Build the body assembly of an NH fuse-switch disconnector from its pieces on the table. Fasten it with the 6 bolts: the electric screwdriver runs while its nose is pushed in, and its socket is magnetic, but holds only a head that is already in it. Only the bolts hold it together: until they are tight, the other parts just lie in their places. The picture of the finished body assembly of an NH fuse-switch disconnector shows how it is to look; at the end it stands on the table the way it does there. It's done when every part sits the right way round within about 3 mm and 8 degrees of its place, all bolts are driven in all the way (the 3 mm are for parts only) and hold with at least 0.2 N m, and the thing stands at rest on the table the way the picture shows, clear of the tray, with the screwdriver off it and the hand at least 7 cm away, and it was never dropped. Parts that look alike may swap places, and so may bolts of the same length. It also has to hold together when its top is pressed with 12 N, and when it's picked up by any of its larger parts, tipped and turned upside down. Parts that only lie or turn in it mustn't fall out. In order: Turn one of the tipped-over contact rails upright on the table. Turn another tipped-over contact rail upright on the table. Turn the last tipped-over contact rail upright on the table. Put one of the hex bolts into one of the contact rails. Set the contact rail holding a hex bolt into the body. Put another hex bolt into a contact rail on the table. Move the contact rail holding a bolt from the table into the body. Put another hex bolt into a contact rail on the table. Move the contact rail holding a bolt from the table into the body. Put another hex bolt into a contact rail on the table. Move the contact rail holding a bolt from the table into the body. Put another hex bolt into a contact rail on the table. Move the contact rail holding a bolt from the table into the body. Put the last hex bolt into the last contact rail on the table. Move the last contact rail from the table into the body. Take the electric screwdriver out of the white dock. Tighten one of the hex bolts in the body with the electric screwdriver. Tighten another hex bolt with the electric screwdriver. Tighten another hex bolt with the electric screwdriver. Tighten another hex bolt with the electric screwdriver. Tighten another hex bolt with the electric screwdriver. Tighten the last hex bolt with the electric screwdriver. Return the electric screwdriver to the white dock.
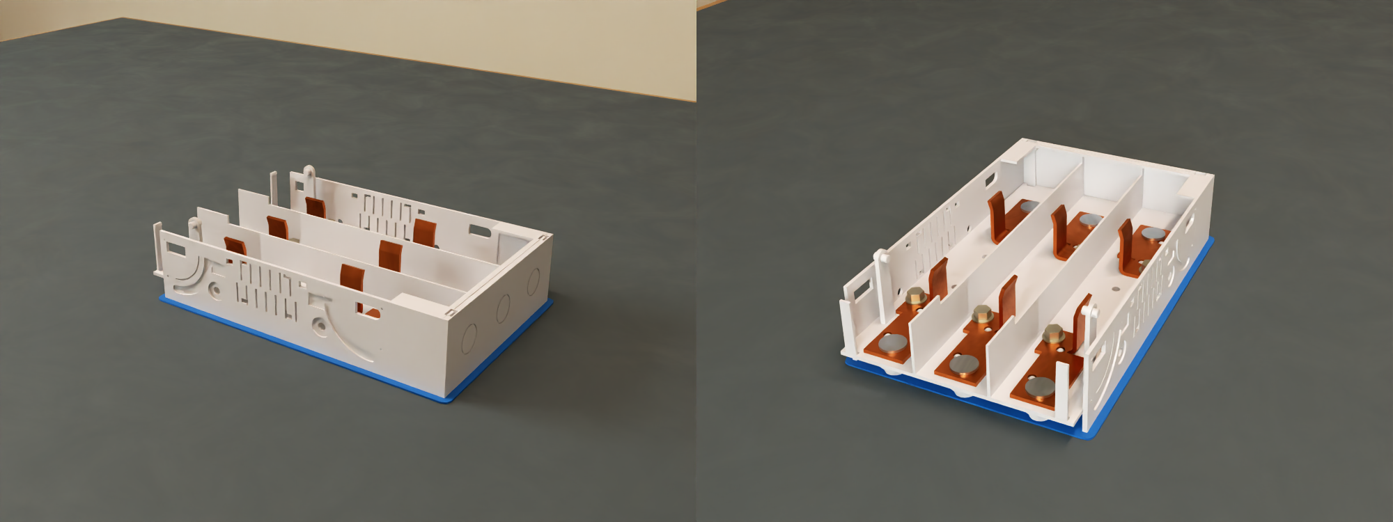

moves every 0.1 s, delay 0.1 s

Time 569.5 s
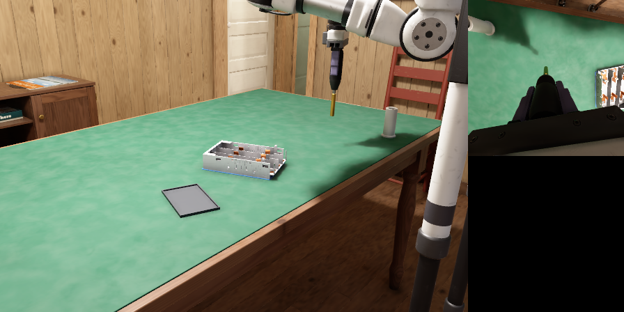C521 R573559582500600501463501407036e518497510

R455504479
R455505479
R454506478
R454505478
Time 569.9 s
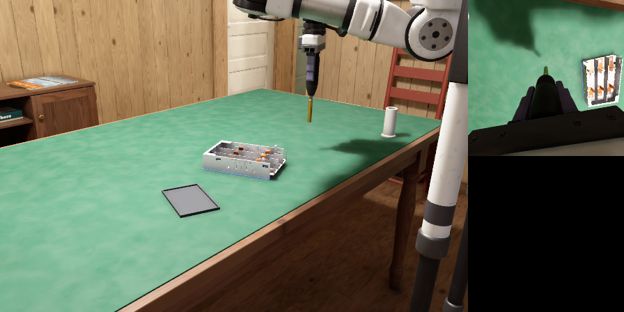C521 R556561574500600501463501407036e513499497

R454504479
R454504479
R454505478
R454504478
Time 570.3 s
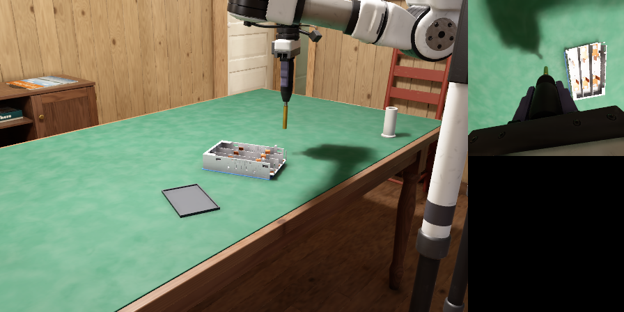C521 R536564564500600501463501407036e510502480

R454504478
R457504480
R463504482
R473502487
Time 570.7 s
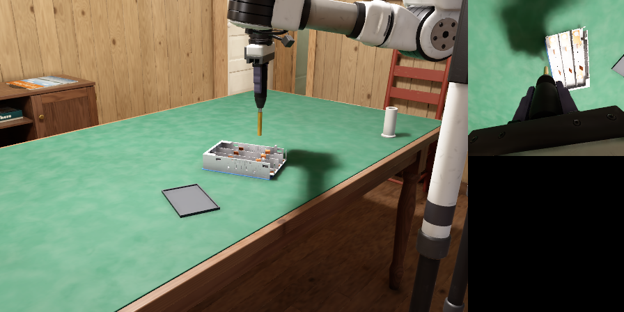C521 R517566555500600501463501407036e510505466

R483500491
R492499495
hold
hold
